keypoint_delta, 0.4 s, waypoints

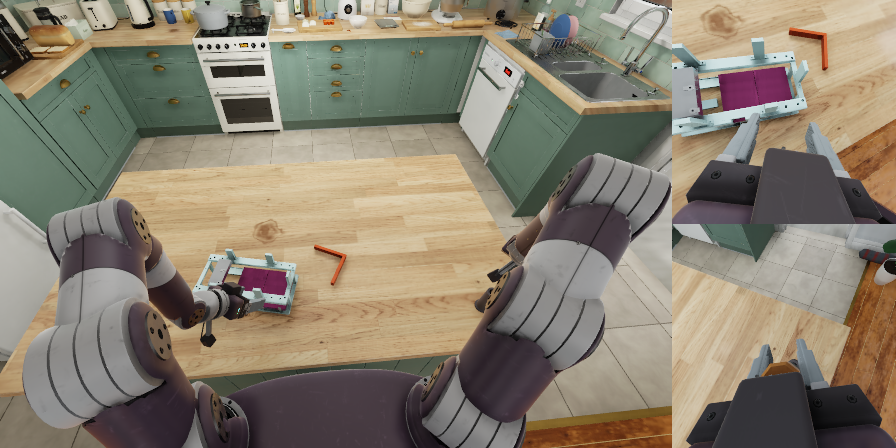R 514 663 437, 50 77 40, 63 0 -78, 36. L -242 749 364, 32 80 51, 87 -4 -49, 66. Base. Camera 934, 0 76 65, 100 0 0

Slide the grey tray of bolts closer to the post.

R451461489479492516475500541 L498484514491521453513514483 B500500500
